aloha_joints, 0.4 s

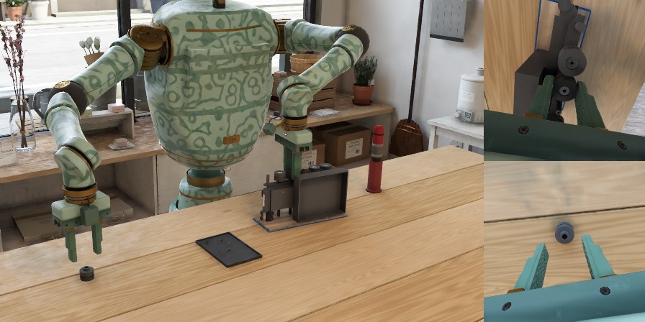R joints 60 63 -55 57 105 -96 12, 487 -587 64, 0 0 -100, -12 99 0, 46. L joints 104 6 -112 88 121 -82 5, 464 -14 127, 0 0 -100, -99 14 0, 29. Torso joints 297. Base. Camera 1655 -979 680, -78 53 -32, 56 83 1
[1.823, 0.100, -1.955, 1.531, 2.105, -1.425, 0.087, 0.26, 1.042, 1.100, -0.953, 0.994, 1.841, -1.679, 0.206, 0.42, 0.297, 0.000, 0.000, 0.000]

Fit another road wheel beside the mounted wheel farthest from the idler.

[1.822, 0.098, -1.955, 1.530, 2.105, -1.424, 0.089, 0.40, 1.043, 1.099, -0.952, 0.991, 1.841, -1.679, 0.204, 0.42, 0.297, 0.000, 0.000, 0.000]
